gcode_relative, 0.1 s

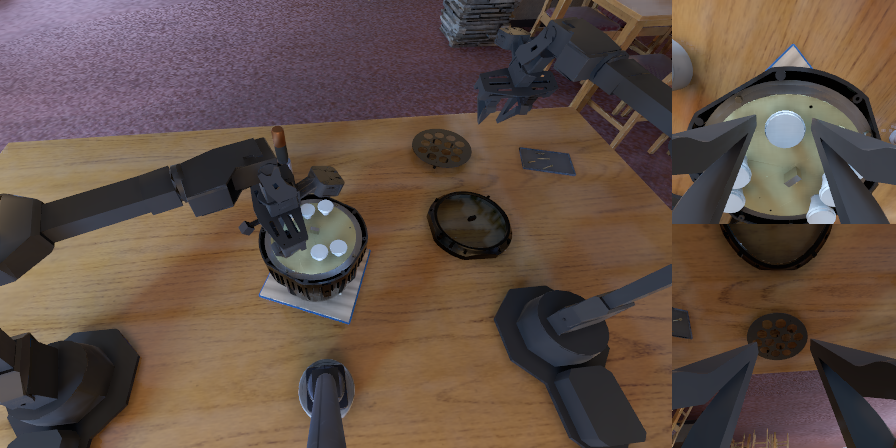R 462 -404 250, 30 5 -95, -3 100 4, 43. L 225 55 182, 1 -1 -100, 93 37 1, 45. Head -6 54. Camera -87 -8 659, 59 -6 -81, -10 -99 0

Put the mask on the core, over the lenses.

T1 G91 G1 X18.8 Y1.4 Z-5.3 A1.4 B1.7 C-6.4 S43.0
T2 G91 G1 X-1.1 Y0.1 Z6.2 A-0.2 B0.3 C0.3 S45.0
